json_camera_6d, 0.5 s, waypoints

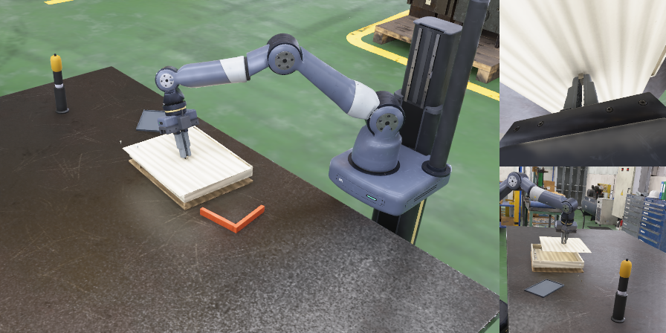R -192 -41 1824, 19 95 25, 77 -30 56, 7. Base. Camera 1062, 5 -84 -54
{"arm": {"position": [-0.192, -0.041, 1.824], "rotation": [-0.608, -0.089, 0.789, 0.771, -0.304, 0.560], "gripper": 0.007}, "base": [0.000, 0.000, 0.000]}

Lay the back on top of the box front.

{"arm": {"position": [-0.185, -0.058, 1.891], "rotation": [-0.608, -0.091, 0.789, 0.771, -0.307, 0.558], "gripper": 0.000}, "base": [0.000, 0.000, 0.000]}
